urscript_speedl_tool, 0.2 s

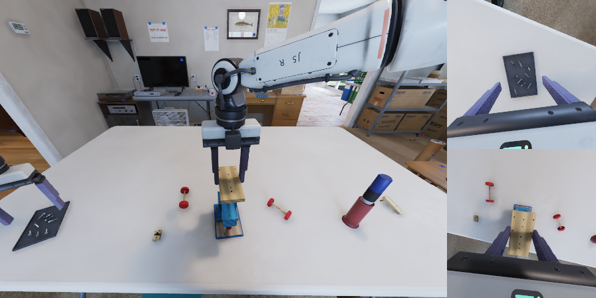R 16 297 309, 0 100 -1, 99 0 11, 60. L -615 435 298, 0 100 0, -89 1 -46, 114. Base. Camera 494, 0 54 84, 100 0 0

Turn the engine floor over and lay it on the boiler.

speedl(in_tool([0.001, 0.001, 0.052, 0.00, 0.00, 0.00]), a=5) # right
rq_move(157) # right
speedl(in_tool([0.000, 0.000, 0.000, 0.00, 0.00, 0.00]), a=5) # left
rq_move(28) # left
set_base([0.000, 0.000, 0.00])
